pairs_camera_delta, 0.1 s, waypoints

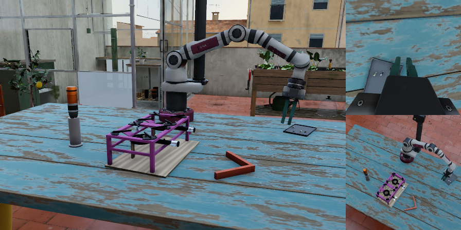R 463 26 1192, -21 97 11, -89 -24 39, 14. Camera 364, 1 -97 -24

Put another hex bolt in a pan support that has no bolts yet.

position x=+39 y=+5 z=+16 rotation rx=-2.3 ry=+9.1 rz=-5.2
